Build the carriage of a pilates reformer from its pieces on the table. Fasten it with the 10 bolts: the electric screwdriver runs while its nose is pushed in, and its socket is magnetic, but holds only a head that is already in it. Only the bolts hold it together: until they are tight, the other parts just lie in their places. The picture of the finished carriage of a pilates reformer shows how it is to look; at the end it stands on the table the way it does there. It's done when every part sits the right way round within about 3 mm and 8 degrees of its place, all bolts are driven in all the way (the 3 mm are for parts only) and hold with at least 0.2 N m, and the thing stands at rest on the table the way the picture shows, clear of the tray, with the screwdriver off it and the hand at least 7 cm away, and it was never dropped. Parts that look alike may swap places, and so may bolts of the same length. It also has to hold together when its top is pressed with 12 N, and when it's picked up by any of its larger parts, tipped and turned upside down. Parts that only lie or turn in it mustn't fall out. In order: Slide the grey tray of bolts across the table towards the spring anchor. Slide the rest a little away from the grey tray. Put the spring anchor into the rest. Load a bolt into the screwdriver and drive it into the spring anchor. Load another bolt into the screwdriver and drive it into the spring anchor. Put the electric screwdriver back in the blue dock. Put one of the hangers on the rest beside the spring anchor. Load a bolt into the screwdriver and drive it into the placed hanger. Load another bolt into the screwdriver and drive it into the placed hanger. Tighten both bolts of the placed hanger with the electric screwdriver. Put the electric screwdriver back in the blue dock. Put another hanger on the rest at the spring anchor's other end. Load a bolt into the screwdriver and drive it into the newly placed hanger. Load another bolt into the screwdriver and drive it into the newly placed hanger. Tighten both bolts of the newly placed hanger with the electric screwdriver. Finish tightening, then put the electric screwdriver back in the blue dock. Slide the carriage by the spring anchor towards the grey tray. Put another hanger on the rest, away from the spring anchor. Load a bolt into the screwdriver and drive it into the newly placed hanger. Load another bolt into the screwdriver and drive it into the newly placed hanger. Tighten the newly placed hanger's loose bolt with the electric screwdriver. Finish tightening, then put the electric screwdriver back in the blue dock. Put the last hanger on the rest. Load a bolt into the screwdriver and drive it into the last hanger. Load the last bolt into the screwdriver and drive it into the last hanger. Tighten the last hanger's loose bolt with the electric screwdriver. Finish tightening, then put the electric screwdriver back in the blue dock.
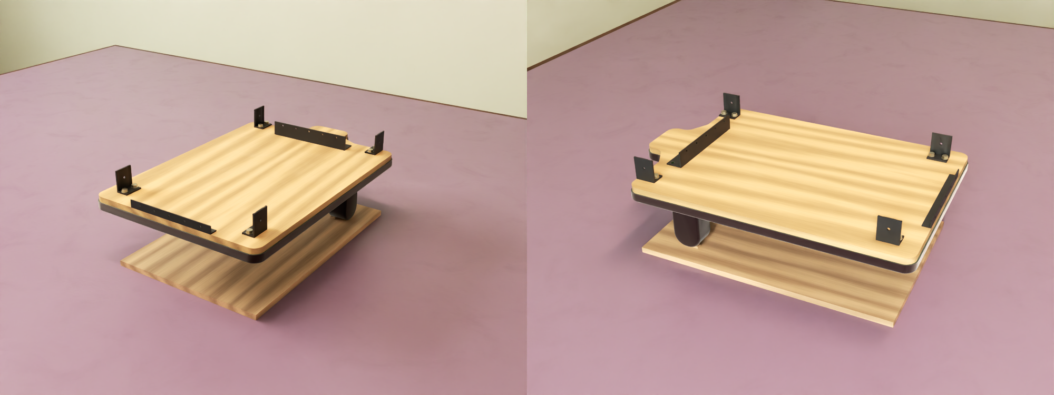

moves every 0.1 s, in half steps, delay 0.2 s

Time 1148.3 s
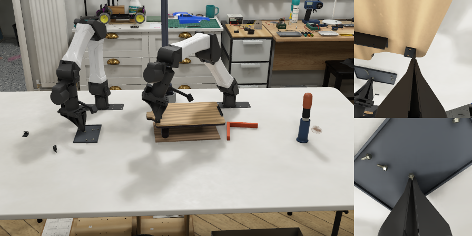C526 R399703637505600495451499413002 L476678620453588495517504401000

hold
hold
hold
hold
hold
hold
hold
hold
hold
hold
hold
hold
hold
hold
hold
hold
hold
hold
hold
hold
hold
hold
hold
hold
hold
hold
hold
hold
L518526503
L518524503505496488500
L520524502
L521526504506494487500
hold
L524528505
hold
hold
hold
L522530506
hold
hold
hold
hold
hold
hold
hold
hold
hold
hold
hold
hold
hold
hold
hold
hold
hold
hold
hold
hold
hold
hold
hold
hold
hold
hold
hold
hold
hold
hold
hold
hold
hold
hold
hold
hold
hold
hold
hold
hold
hold
L521526504
L521524504
hold
L521524504
L524526505505494485500
hold
L524528505
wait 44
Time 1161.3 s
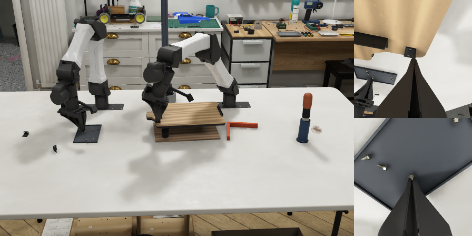C526 R399703637505600495451499413002 L476678620453588495517503401000

hold
hold
hold
hold
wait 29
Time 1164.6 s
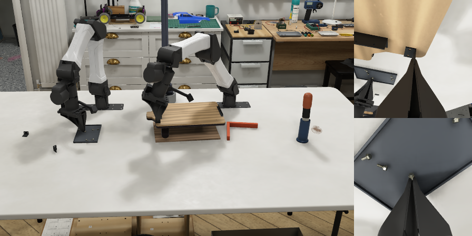C526 R399703637505600495451499413002 L476678620453588495517503401000

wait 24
L524518505
L522494506499496491500
L522478506496496493500
L522474506494496494500
L522472506
L522470506
L520470507495498496500
L519470505
hold
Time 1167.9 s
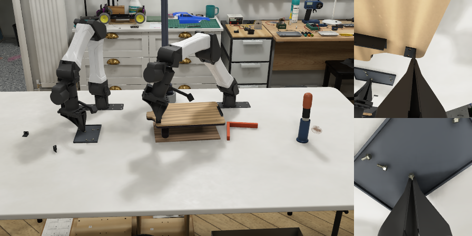C526 R399703637505600495451499413002 L476678620454588494517502402000

L517470506
L517480506497498495500
L516502504502498492500
L516520504505498488500
L515522502
L515522502
L515522502
L515522502506498490500
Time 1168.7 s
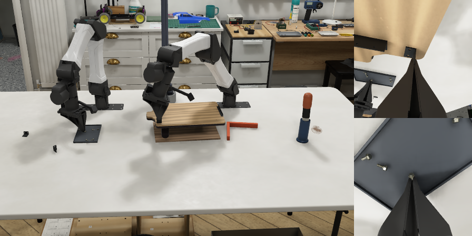C526 R399703637505600495451499413002 L477678620455589494517503402001

L514524503
L514524503
hold
hold
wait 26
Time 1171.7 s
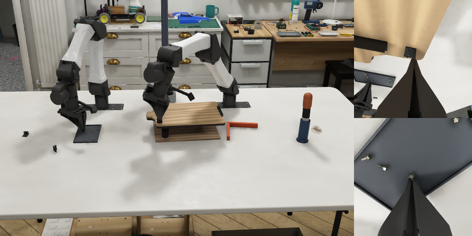C526 R399703637506600495451499413002 L477678620455589495518503402000

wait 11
L505506501502500496500
L496480498496500505500
L491466496494502510500
L491464496
L491462496493502511500
L491460496
L491460496
L488458495493502511500
L485458498492502514500
L482458497493504516500
L482474497497504514500
L485500498501502509500
L486512497501502506500
L486514497
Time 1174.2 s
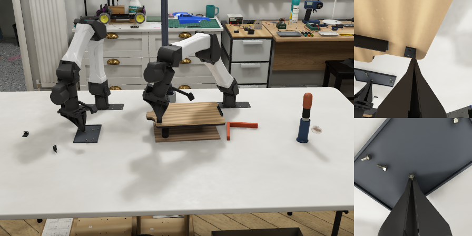C526 R399703637506600495451499413002 L477678620454589495517504402001

L488514495
L491516496502502503500
L493518500504502502500
L493518500
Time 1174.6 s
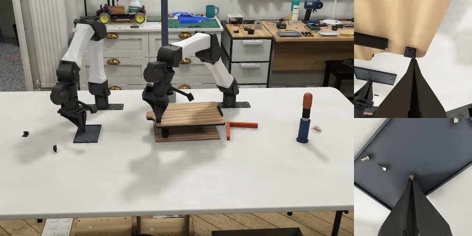C526 R399703637506600495451499413002 L476678620453588495517503401001

hold
hold
hold
hold
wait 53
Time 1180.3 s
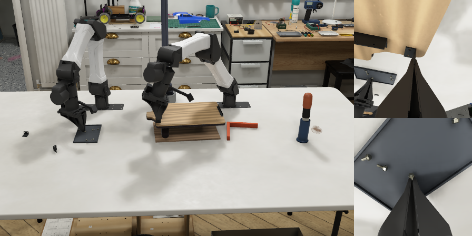C526 R399703637506600495451499413002 L476678620453588495517503401001

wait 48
L497516499504500500500
L504518500502500496500
L509518499503498493500
L510518501
L512520500
L513520502505498492500
L513522502
L511524503
L511526503
L511528503
L511530503506498490500
hold
hold
hold
hold
hold
hold
hold
hold
hold
hold
hold
hold
hold
hold
hold
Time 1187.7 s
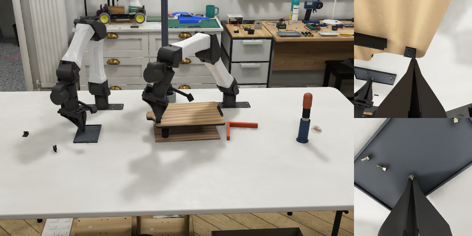C526 R399703637506600495451499413002 L476678620453588495517503401000

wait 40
L508510502502500496500
L503482501497500502518
L500470500496500505500
hold
L500472500
hold
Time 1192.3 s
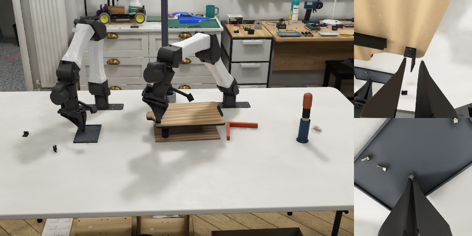C526 R399703637506600495451499413002 L476678620453588495517503401018

L500466500494502506500
L503456501495502508500
L505448501
L508438502493504509500
L511426503494500510500
L516416504495496512504
L521412497496488516500
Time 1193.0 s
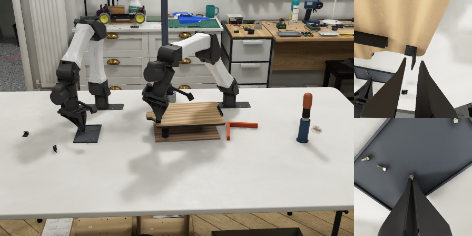C526 R399703637506600495451499413002 L476676620453588495517503401018

L526414485498478520500
L533420469501462525500
L541426452507446531503
L548430436513432537500
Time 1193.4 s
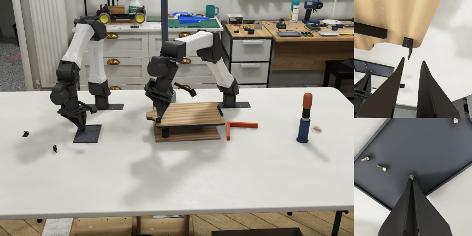C526 R399703637506600495451499413002 L480670618450586491523504403022

L557432427515424540503
L566434426518420543500
L574432428520420546503
L581422433520422549500
